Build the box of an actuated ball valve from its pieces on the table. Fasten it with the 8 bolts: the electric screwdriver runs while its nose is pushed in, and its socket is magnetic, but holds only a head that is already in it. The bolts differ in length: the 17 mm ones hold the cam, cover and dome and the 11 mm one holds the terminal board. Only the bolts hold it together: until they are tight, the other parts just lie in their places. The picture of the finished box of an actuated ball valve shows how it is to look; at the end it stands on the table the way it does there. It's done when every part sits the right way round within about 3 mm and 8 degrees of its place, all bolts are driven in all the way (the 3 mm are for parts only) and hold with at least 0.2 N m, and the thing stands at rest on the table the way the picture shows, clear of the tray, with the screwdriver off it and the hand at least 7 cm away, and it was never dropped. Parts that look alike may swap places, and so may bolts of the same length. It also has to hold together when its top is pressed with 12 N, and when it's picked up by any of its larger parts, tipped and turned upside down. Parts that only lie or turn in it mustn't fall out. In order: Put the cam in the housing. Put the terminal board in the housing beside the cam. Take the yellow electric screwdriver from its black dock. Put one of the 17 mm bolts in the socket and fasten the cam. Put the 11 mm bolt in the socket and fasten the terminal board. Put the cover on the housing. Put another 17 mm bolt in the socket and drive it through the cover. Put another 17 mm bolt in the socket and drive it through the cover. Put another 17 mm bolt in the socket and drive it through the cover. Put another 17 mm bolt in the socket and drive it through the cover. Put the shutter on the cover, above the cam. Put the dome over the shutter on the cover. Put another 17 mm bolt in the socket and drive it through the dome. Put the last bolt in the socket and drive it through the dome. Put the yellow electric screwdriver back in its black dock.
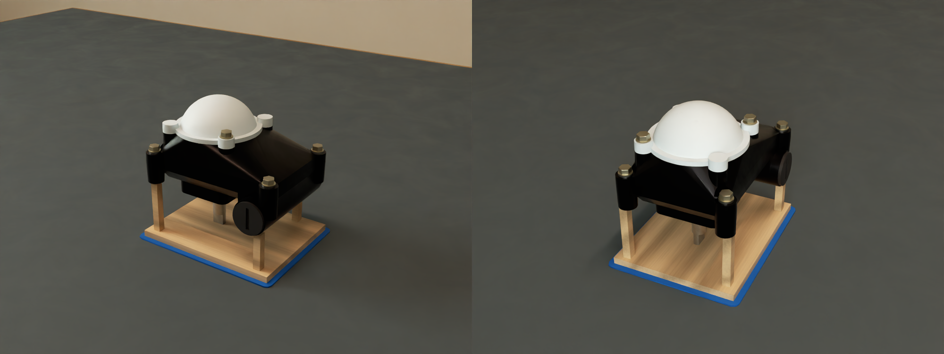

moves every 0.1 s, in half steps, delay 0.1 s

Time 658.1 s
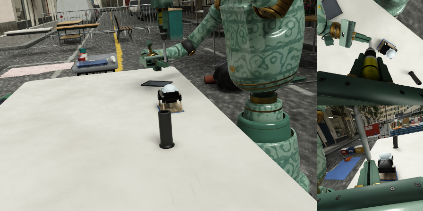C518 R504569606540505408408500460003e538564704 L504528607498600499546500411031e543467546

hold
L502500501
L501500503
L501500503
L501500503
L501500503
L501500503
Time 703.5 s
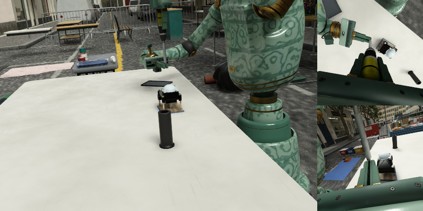C518 R504569606539504408408500461003e538565702 L503529606498600498546499411031e545463548

R503498499505500503500
R500496500507500504500 L500500500502506501500
R499496502508500502500 L500500500502514501500
R501496503506500501500 L503500499502530501500
R504496502505500503500 L503502499499548502500
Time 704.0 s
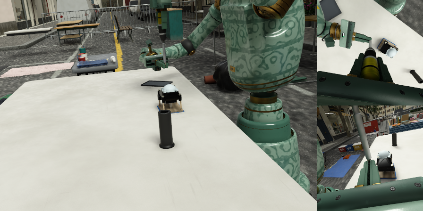C518 R504569606539510408408500461003e537563704 L503528606498600498542499409031e545464548

L501502498499562502500
L501502498500568500500
R500496500 L500502500500570500500
L502502501500572500500
L502502501500574500500
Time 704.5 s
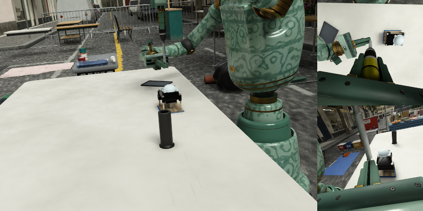C518 R504569606539514409408500461003e537563705 L503528606497600500486500401031e541471544

R502496501500500500500 L502502501500574500500
L503502499500572500500
L501504498500568500500
L501504498500542500500
L502502501497508501500
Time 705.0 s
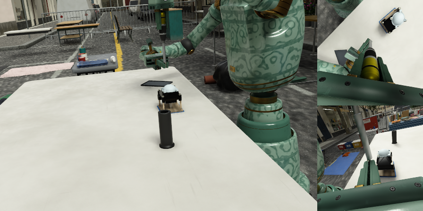C518 R504569606539514409408500461003e537562705 L503529606498600502427500432031e538479541

L502502501497476501500
L503502499500452500500
L501504498500442500500
L501504498500440500500
L503502499500442500500
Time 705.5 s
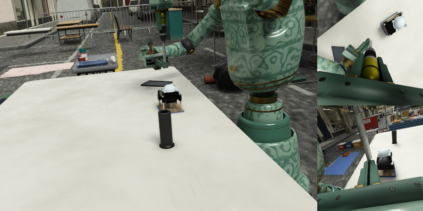C518 R504569606539514409408500461002e537562705 L503529606497600501446500416031e539476542

L503502499500450500500
L503502499500470500500
hold
hold
hold
